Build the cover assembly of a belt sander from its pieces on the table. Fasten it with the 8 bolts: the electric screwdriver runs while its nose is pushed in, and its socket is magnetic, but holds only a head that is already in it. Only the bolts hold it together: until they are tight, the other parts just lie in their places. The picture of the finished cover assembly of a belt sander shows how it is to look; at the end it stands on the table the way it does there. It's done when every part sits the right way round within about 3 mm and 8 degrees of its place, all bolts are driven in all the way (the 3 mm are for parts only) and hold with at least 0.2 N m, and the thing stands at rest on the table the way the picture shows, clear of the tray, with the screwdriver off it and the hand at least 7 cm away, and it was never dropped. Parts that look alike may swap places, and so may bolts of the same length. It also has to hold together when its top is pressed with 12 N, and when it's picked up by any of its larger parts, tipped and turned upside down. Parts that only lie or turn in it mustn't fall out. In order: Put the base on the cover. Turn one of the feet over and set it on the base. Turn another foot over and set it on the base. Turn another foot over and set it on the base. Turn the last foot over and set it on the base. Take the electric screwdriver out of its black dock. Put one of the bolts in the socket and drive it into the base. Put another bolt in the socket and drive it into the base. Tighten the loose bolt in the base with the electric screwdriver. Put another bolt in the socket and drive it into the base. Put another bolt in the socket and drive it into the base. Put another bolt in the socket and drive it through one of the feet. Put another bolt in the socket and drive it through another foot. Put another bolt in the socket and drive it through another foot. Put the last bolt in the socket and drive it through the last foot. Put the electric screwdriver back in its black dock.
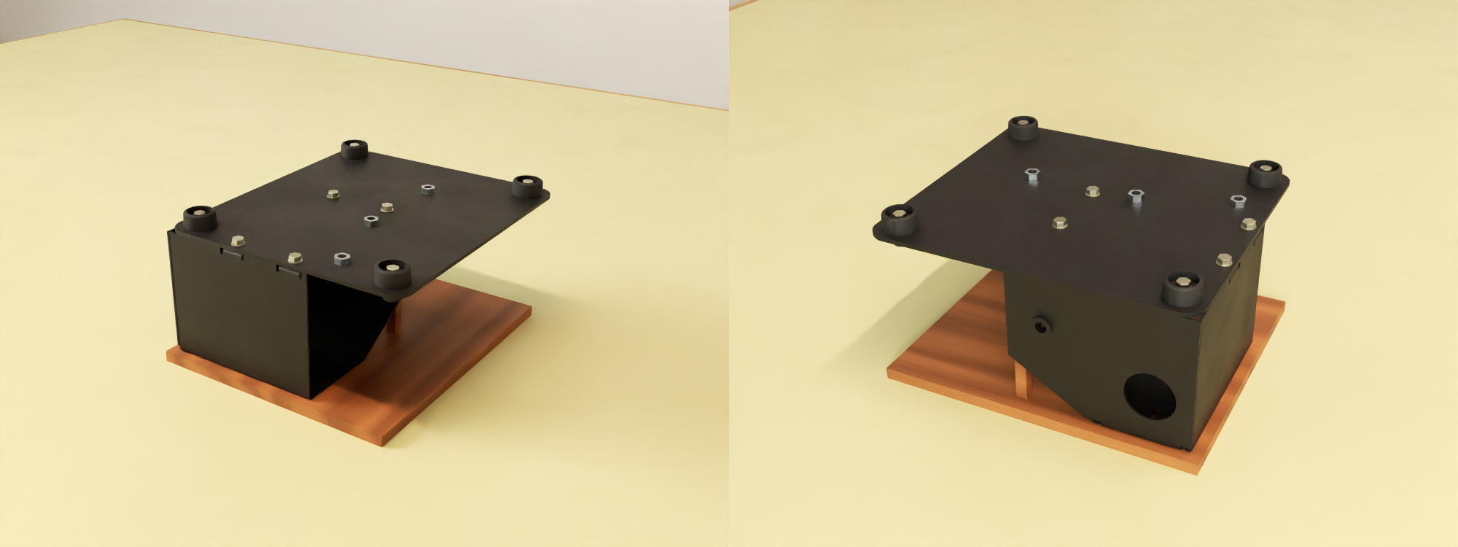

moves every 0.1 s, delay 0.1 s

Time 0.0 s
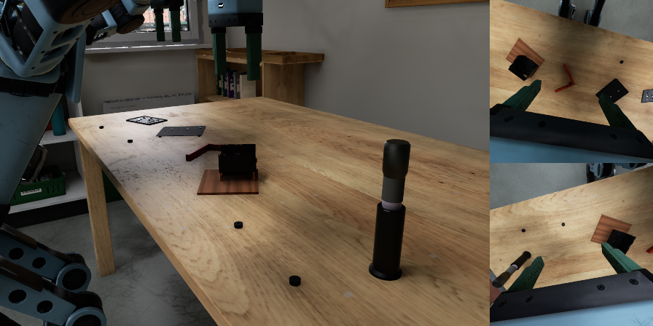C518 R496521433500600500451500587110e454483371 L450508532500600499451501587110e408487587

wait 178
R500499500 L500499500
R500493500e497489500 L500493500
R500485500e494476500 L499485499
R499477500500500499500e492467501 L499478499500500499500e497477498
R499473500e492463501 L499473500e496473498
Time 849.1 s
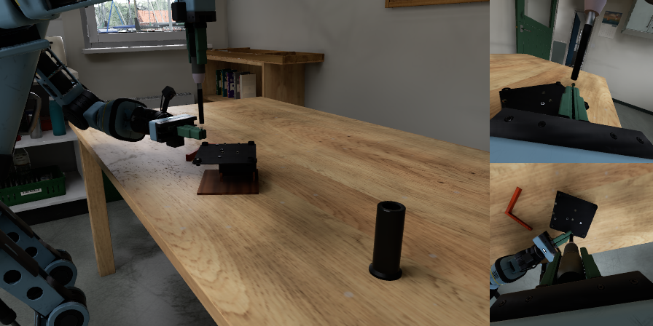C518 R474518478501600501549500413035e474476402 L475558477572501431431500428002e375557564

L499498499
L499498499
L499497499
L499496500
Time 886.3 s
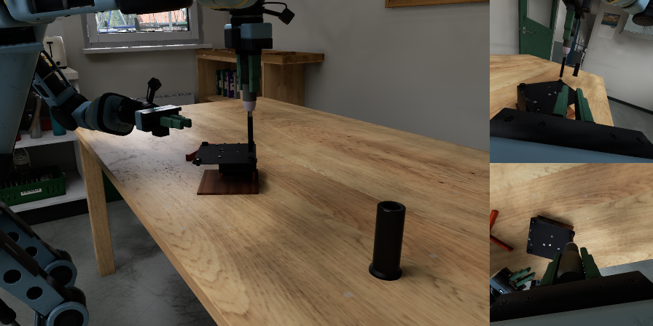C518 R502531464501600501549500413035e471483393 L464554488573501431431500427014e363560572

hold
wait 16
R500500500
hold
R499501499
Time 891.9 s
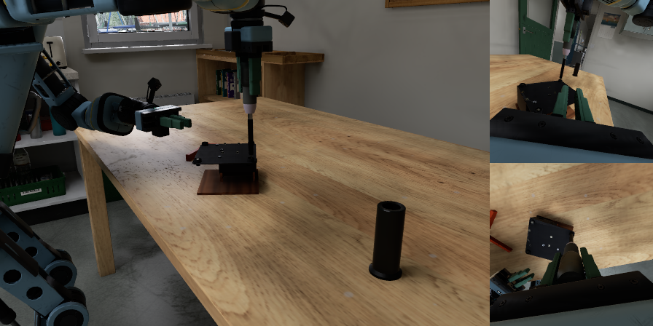C518 R502532464501600501549500413035e471483393 L464554488573501431431500427014e363560572

R500498500
R500499500
R500501500
hold
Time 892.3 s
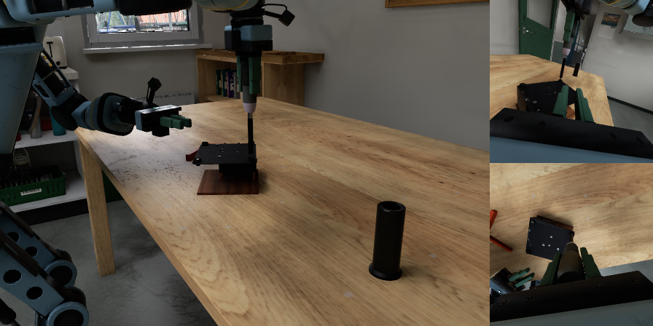C518 R502532464501600501549500413035e471483393 L464554488573501431431500427014e363560572

R500501500
R500501500
hold
R500502500
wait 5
R500501500
R500499500
R499497501
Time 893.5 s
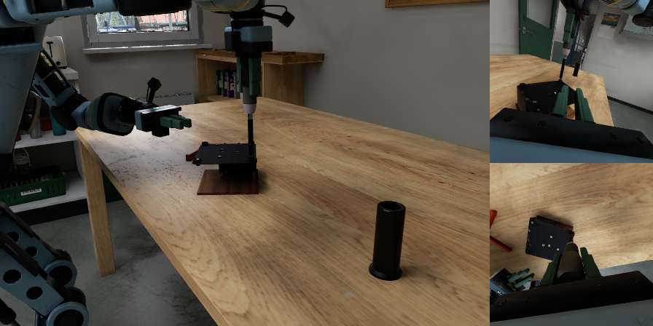C518 R502533464501600501549500413035e471483393 L464554488573501431431500427014e363560572

hold
R500498500
hold
R500500500
R500501500
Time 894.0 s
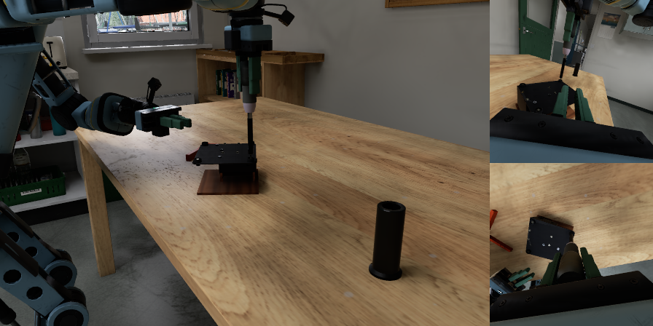C518 R502532464501600501549500413035e471483393 L464554488573501431431500427014e363560572

R500501500
R500501500
R500501500
hold
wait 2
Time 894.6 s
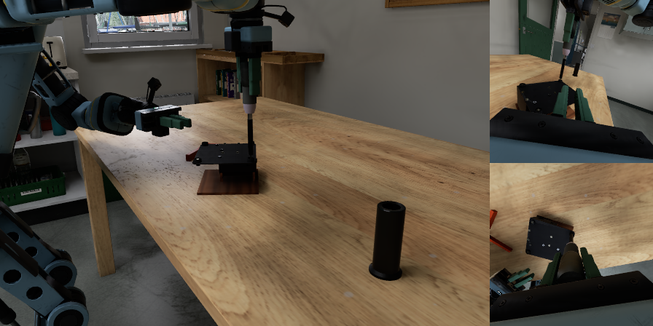C518 R502533464501600501549500413035e471483393 L464554488573501431431500427014e363560572

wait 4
R500500500
R500498500
R499497501
R497497503
R497498501
R498499498
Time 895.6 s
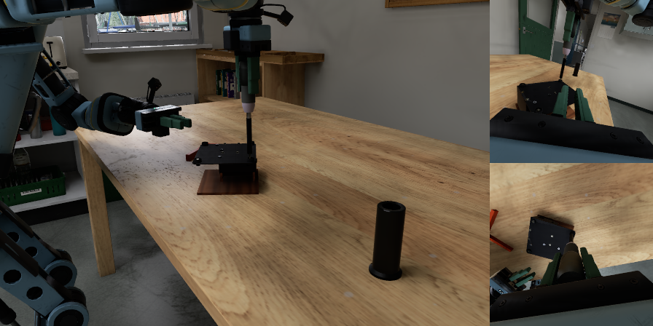C518 R501532464501600501549500413035e471483393 L464554488573501431431500427014e363560572

R500499496
R501500496
R503500497
R504499499
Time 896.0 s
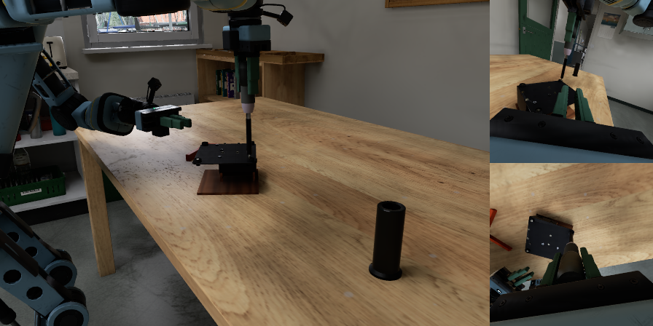C518 R501532463501600501549500413035e470483392 L464554488573501431431500427014e363560572

R504499501
R503499502
R502499502
R501499503
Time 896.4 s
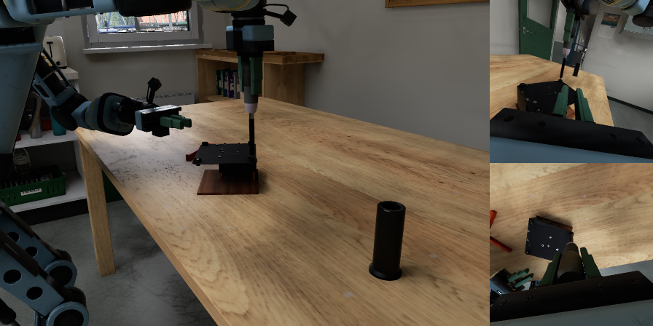C518 R503532463501600501549500413035e471483393 L464554488573501431431500427014e363560572

R500499504
R499499504
R497499503
R496499502
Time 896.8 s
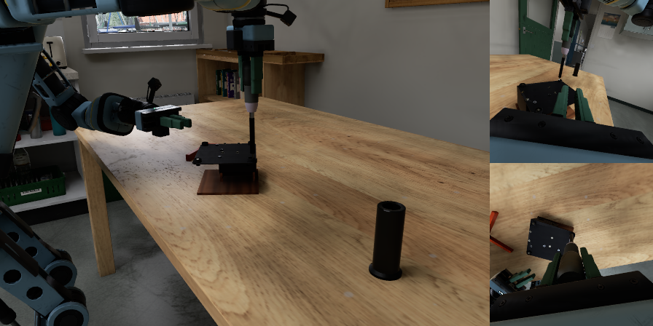C518 R502532465501600501549500413035e471483394 L464554488573501431431500427014e363560572

R496499500e499496498
R496499498
R497499497
R498499496
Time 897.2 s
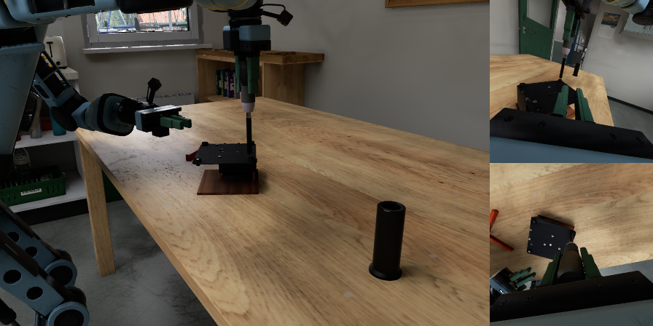C518 R501532464501600501549500413035e471482393 L464554488573501431431500427014e363560572

R500500496
R501500496
R502500498
R503499499
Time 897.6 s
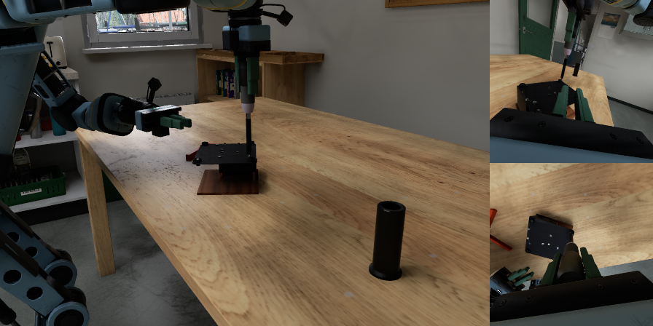C518 R501532463501600501549500413035e470483392 L464554488573501431431500427014e363560572

R502499501
R501499503
R500499504
R500500502
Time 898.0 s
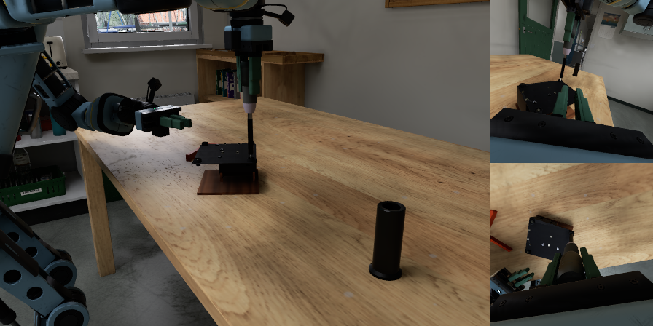C518 R502532464501600501549500413035e471483393 L464554488573501431431500427014e363560572

hold
R500501499
R500501500
R500501500
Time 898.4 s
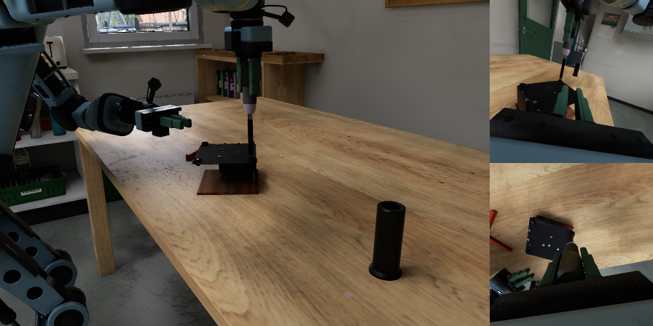C518 R502533464501600501549500413035e471483393 L464554488573501431431500427014e363560572

R500501500
hold
hold
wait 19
R500501500
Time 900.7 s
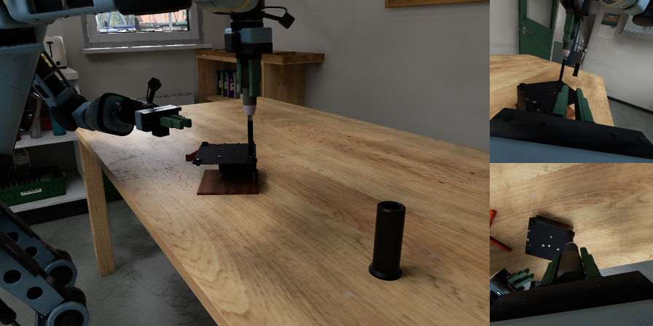C518 R502533464501600501549500413035e471483393 L464554488573501431431500427014e363560572

R500502500
R500503500
hold
R499501500
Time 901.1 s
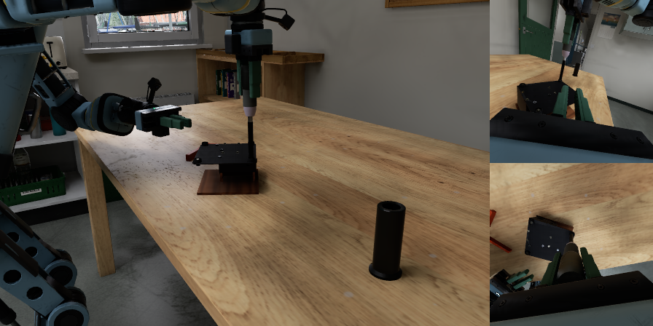C518 R502534464501600501549500413035e471483393 L464554488573501431431500427014e363560572

hold
R499501499
R500501499
R501501499
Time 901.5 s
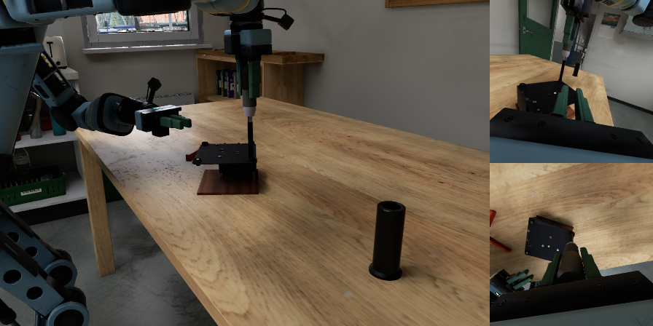C518 R502534463501600501549500413035e470483392 L464554488573501431431500427014e363560572

R502501500
R502501501
R501501502
R499501502
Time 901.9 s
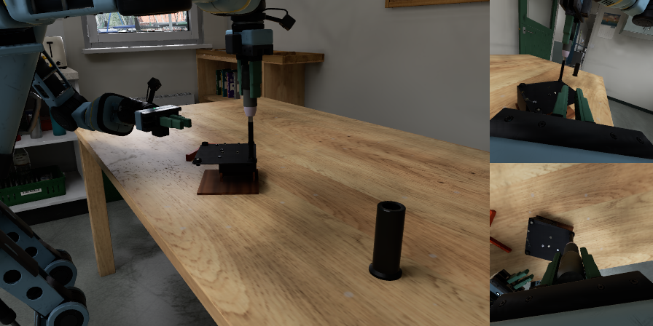C518 R502534464500600501549500413035e471483393 L464554488573501431431500427014e363560572

R498501501
R497501499
R498501498
R499501497
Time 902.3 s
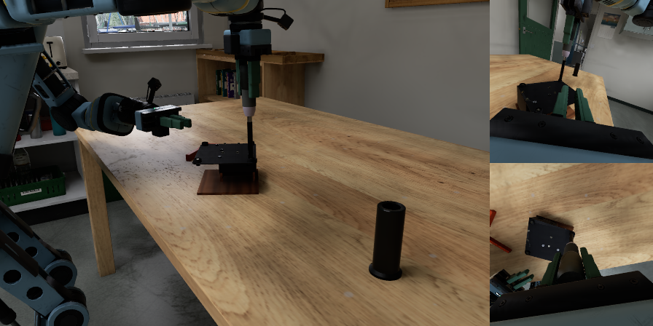C518 R501534464501600501549500413035e470483392 L464554488573501431431500427014e363560572

R501501498
R503501499
R504501500
R503501502
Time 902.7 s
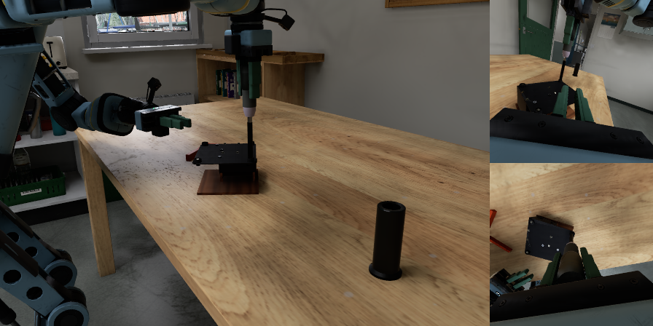C518 R502534463500600501549501413035e470484392 L464554488573501431431500427014e363560572

R502501503
R500501504
R499501503 L503501499501501501486
R499501500 L508502496503502503500
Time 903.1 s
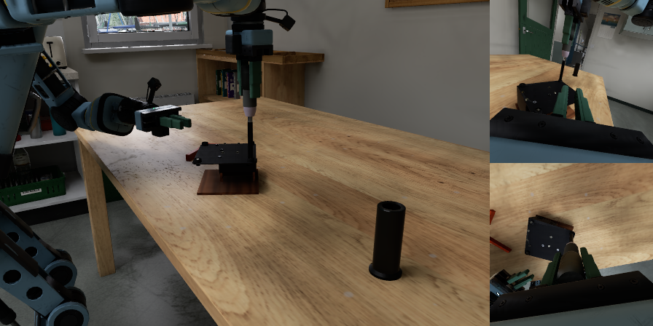C518 R502534464501600500549499413035e471483394 L465554488572502431431500428007e363560572

R500501498 L515504490507503506500
R501502499 L525507483512505510500
R501503500 L534510478516507514500
R501504500 L539512475519508516500
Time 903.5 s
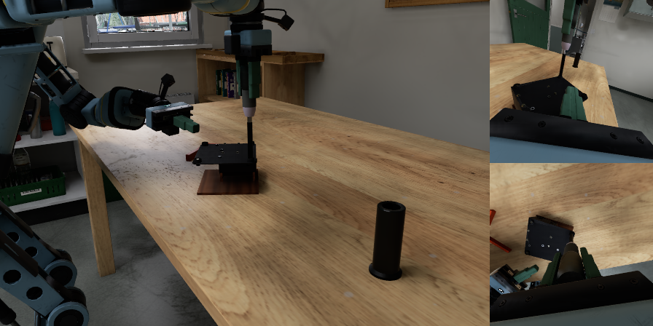C518 R502534464501600501549500413035e471484393 L475557481565523428425501433000e378555566

R501505500 L539513475519508516500
L535513476517507514500
R501504500 L528514478513506511500
L520515482508504507500
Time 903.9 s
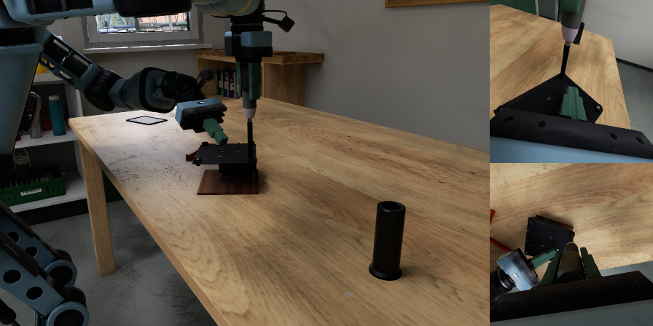C518 R502535464500600501549500413035e471484393 L490562470549552431418500442000e400538553

L514515487504501504500
R500504500 L508513492
L504509495
L502506498
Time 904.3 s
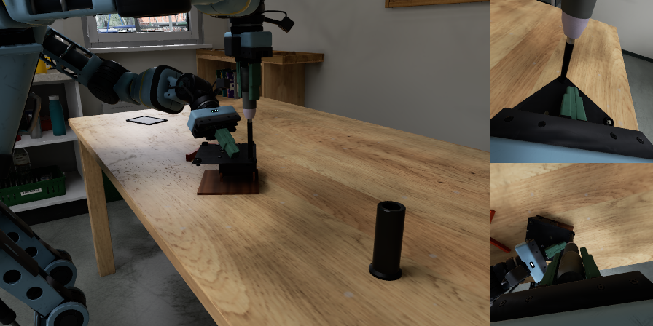C518 R502535464501600501549500413035e471484392 L494568466546556432418499443000e404535545

hold
hold
R501504500
hold
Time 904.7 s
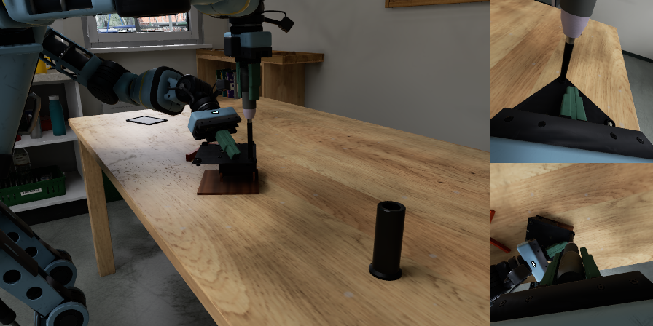C518 R502535464501600501549500413035e471484392 L494568466547556432418500443000e404535545

R501504500
hold
R501504500
hold
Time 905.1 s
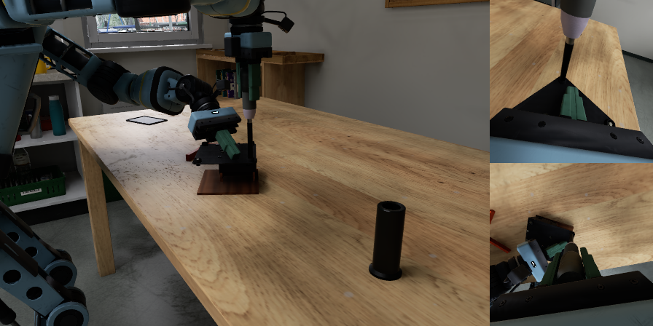C518 R502535464501600501549500413035e471484392 L494568466547556432418500443000e404535545

hold
R501504500
hold
hold
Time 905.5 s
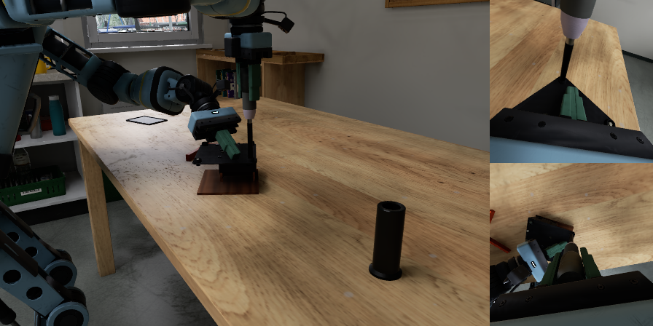C518 R502536464501600501549500413035e471484392 L494568466547556432418500443000e404535545

R501504500
hold
hold
R501504500
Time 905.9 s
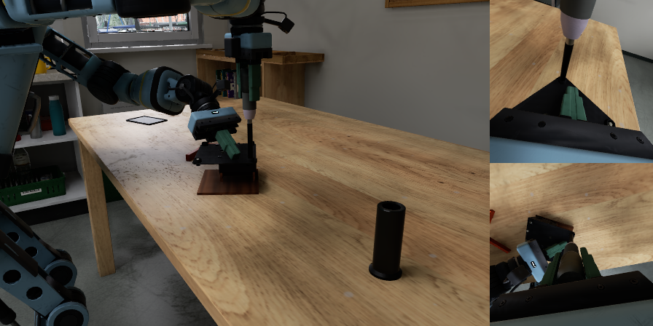C518 R502536464501600501549500413035e471484393 L494568466547556432418500443000e404535545

hold
hold
R501504500
hold
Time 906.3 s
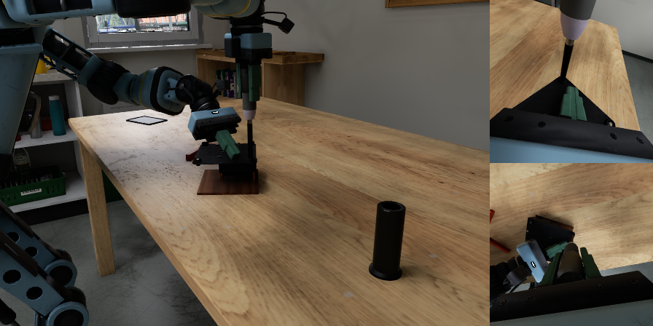C518 R502536464501600501549500413035e471484393 L494568466547556432418500443000e404535545

hold
R500504500
hold
R501505500
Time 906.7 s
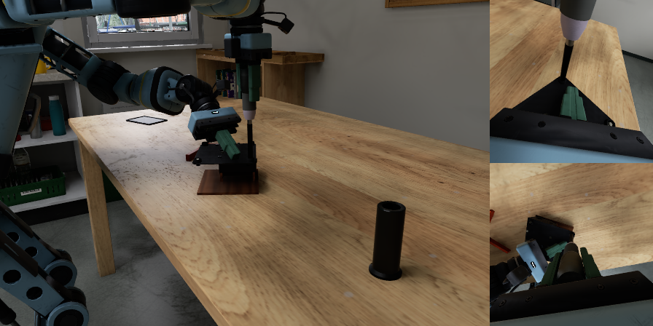C518 R502536464501600501549500413035e471484392 L494568466547556432418500443000e404535545

hold
hold
hold
hold
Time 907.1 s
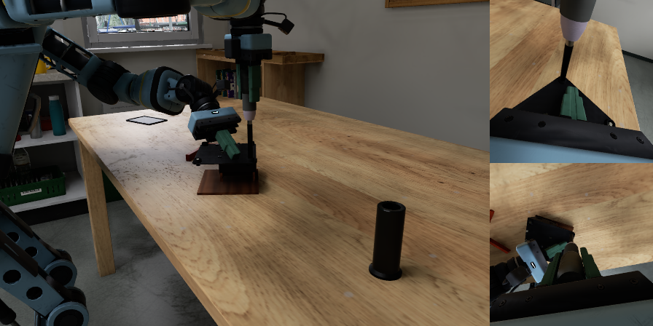C518 R502536464501600501549500413035e471484393 L494568466547556432418500443000e404535545

hold
hold
hold
hold
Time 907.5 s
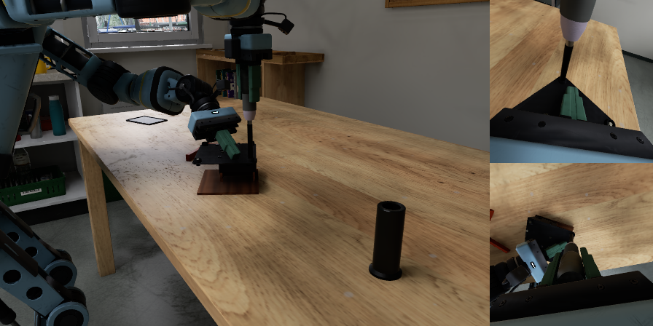C518 R502536464501600501549500413035e471484393 L494568466547556432418500443000e404535545

hold
hold
hold
hold
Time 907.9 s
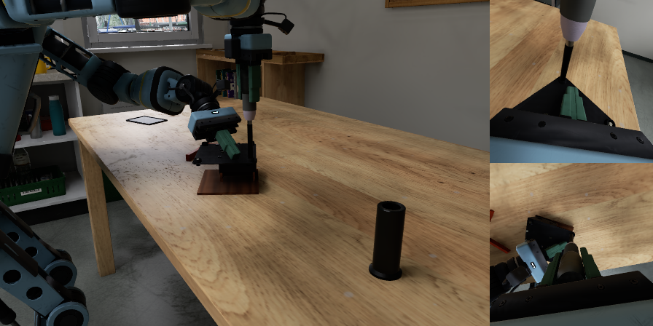C518 R502536464501600501549500413035e471484393 L494568466547556432418500443000e404535545

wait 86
R500503500
R500501500
R501498500
R501496500
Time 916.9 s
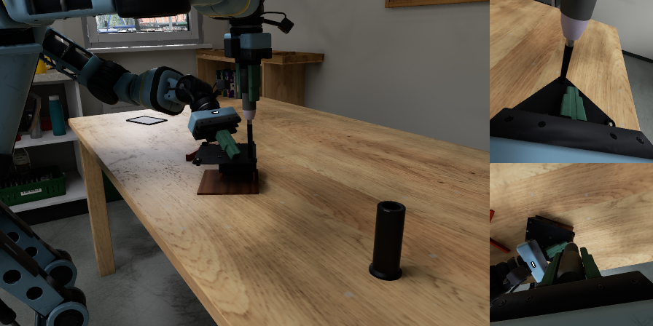C518 R502535464501600501549500413035e471484392 L494568466547556432418500443000e404535545

R500495500 L500504501
R500494500 L500504501
R500491500 L499503501
R501486501 L498501502
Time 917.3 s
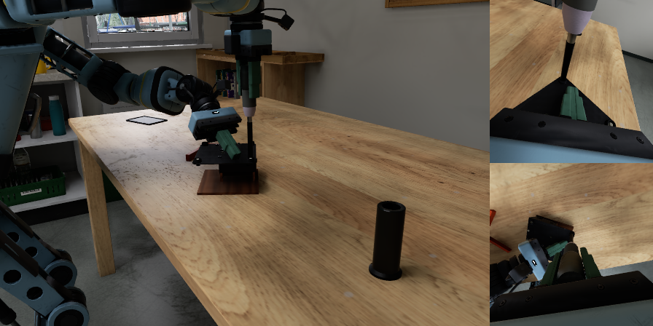C518 R501533464501600501549500413035e471484392 L494568466547556432418500443000e404535545

R501481501 L497496505
R500477501 L494489510
R499477500 L490483516
R500481500e500491501 L485480523
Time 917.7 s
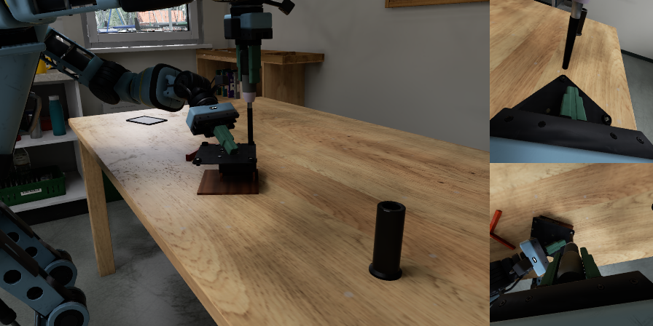C518 R502524464501600501549500413035e471481393 L492563470547557432418500443000e403536551

R500487500 L480478529
L476478534
R500498500 L475477536500501500540
L474478537500501500540
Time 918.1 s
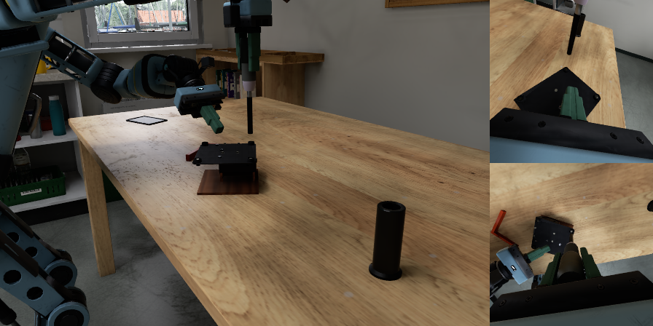C518 R502521464501600501549500413035e471479394 L482554484547557432418500443006e397538568

L475478536499500500540
L478481532499500500530
L481486526
L487490518
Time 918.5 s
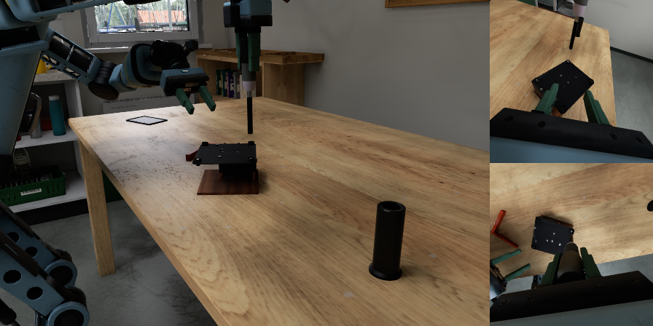C518 R502521464501600501549500413035e471479394 L472545498547556432418500443050e389537582

L492494510500501501500
L497497504
hold
hold
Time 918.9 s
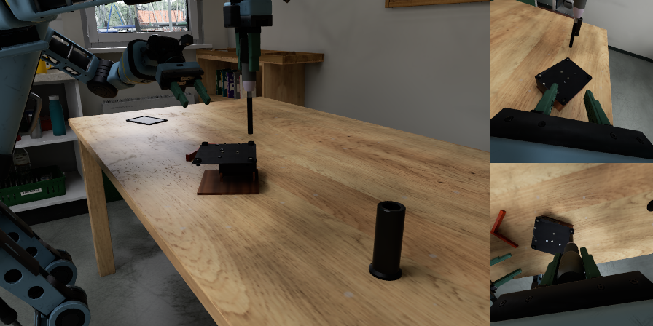C518 R502521464501600501549500413035e471479394 L470544501546557432417500444050e388537585

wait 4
B500497500
B500491500
L500500499 B500485500
B500479500
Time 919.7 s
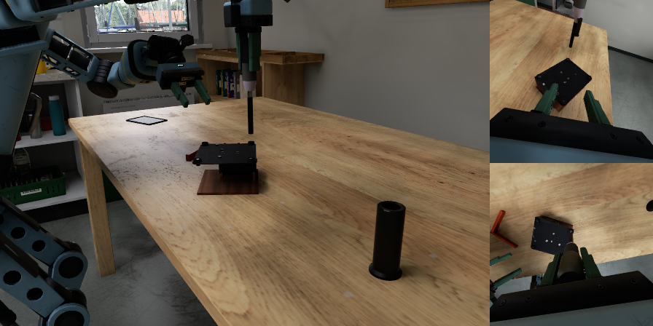C518 R503521462501600501549500413035e473479391 L471543499546556432417500444050e390537582

B500473500
B500470500
B500467500
B500466499
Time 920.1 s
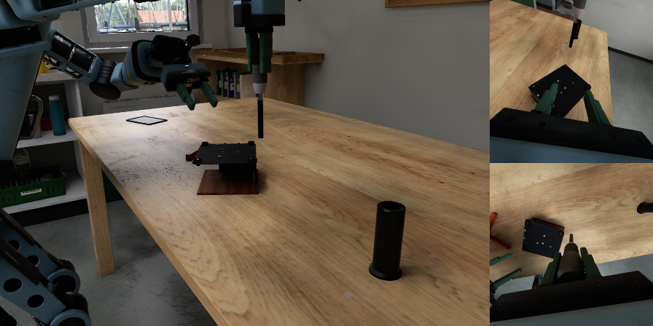C518 R509521451501600501549500413035e479479379 L477544489546556432417500444050e396537571

B500466499
B500468500
B500471500
B500475500
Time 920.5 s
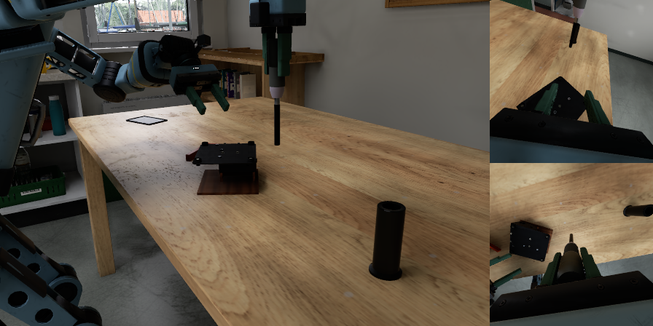C518 R516521438501600501549500413035e486479367 L484544475546557432417500444050e403537558

B500480500
B500486500
B500492500
hold
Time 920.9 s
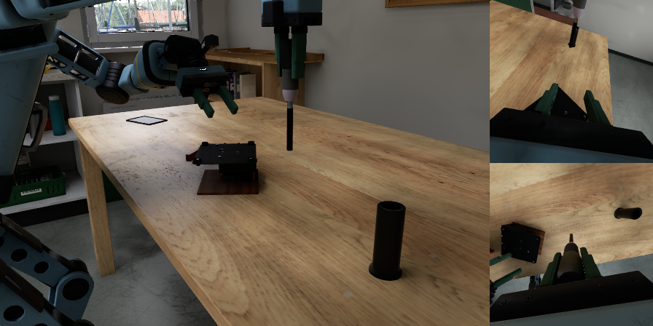C518 R520521431501600501549501413035e489479361 L488544468546557432417500444050e406537552

hold
hold
hold
hold
